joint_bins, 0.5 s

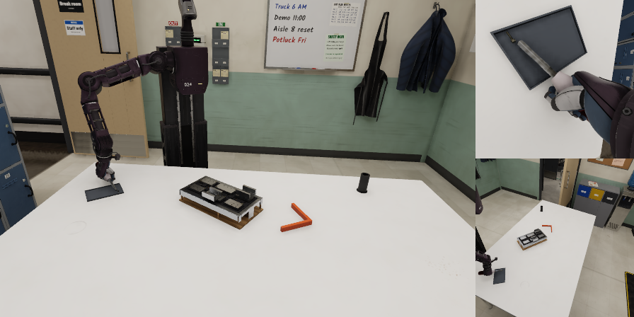R joints 15 80 -77 89 68 -40 88, 187 -439 12, -36 48 -80, 22 -79 -58, 0, tips 30 53 86, 17 29 60, 5 27 60, -7 24 57, -18 24 54. Torso joints 774. Base. Camera 1529 -443 671, -82 40 -41, 43 90 2

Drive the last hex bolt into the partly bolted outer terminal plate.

124 128 130 142 122 124 172 0 128 128 128 128 128 128 128 128 128 128 128 128 128 128 128 128 128 128 128
